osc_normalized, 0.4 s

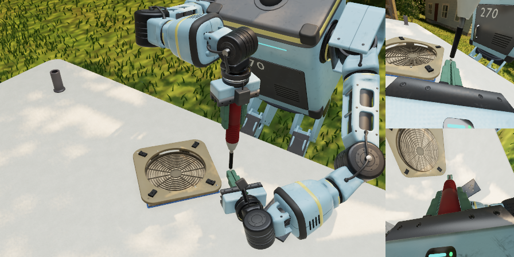R 449 81 254, 0 -1 -100, -87 50 0, 36. L 456 88 74, -64 -76 -9, -76 65 0, 2. Base. Camera 1142 477 837, -63 -48 -61, -59 81 -2

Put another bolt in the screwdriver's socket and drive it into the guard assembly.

[0.007, -0.002, -0.041, -0.002, 0.000, -0.221, 0.53, 0.001, 0.000, 0.005, 0.000, 0.000, 0.000, 1.00, 0.000, 0.000, 0.000]
